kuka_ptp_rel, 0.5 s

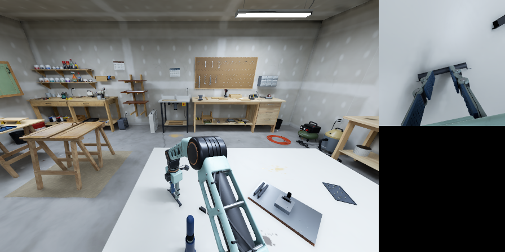R joints -15 52 11 77 -11 52 81, 584 225 45, 0 0 -100, -79 -61 0, 40. Torso joints 305. Base. Camera 13 135 720, 93 0 -37, 0 -100 0

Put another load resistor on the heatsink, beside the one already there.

PTP_REL {A1 -0.12, A2 0.69, A3 -0.16, A4 -0.03, A5 -0.04, A6 -0.65, A7 0.04}
